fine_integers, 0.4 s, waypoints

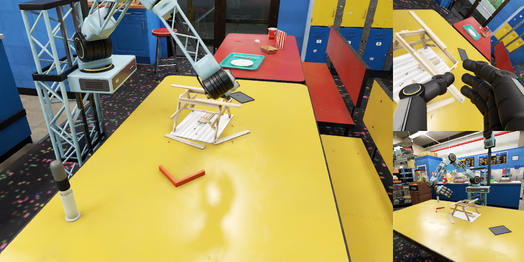R 662 -121 262, -1 92 -39, 81 24 54, 13, tips 0 -20 173, 30 16 176, 0 16 176, -30 16 176. Base. Camera 729 -1325 729, -13 86 -49, 99 14 -1
66229,-12121,26236,-10209,-20291,-13348,1295,0,-1995,17269,3034,1607,17620,0,1630,17629,-3034,1616,17611,0,0,0

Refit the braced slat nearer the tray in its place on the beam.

66305,-12915,21234,-6456,-21997,-18772,2338,0,-2460,17581,3034,2280,17791,0,2217,17794,-3034,2288,17782,4,4,-2
